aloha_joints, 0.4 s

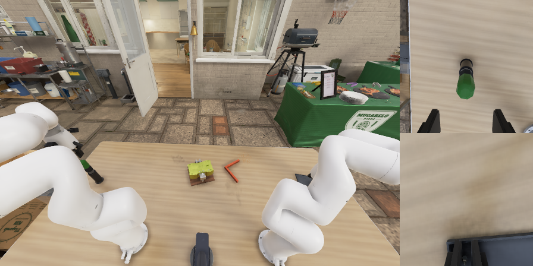R joints -31 27 -17 118 0 43 150, 381 -701 31, -17 -2 -99, 28 96 -6, 11. L joints -22 -6 -28 114 -3 71 -42, 339 683 281, 0 1 -100, 12 -99 -1, 60. Camera -76 4 816, 75 4 -66, 5 -100 0
[-0.391, -0.105, -0.483, 1.990, -0.056, 1.240, -0.736, 0.67, -0.534, 0.463, -0.291, 2.052, 0.004, 0.742, 2.624, 0.13]

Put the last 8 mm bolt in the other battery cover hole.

[-0.391, -0.105, -0.483, 1.990, -0.056, 1.240, -0.735, 0.67, -0.534, 0.463, -0.291, 2.052, 0.004, 0.742, 2.624, 0.00]
